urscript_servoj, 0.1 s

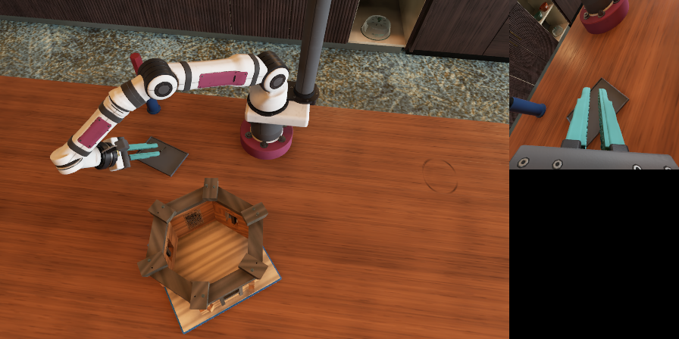R joints 54 64 60 -63 136 -23, 165 -308 111, -61 51 -61, 79 33 -51, 12. Camera 707 46 936, -53 -6 -85, -12 99 0
servoj([0.9442, 1.1251, 1.0403, -1.0975, 2.3738, -0.3979])
rq_move(217)

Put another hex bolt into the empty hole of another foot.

servoj([0.9554, 1.1685, 1.0135, -1.1188, 2.3397, -0.5596])
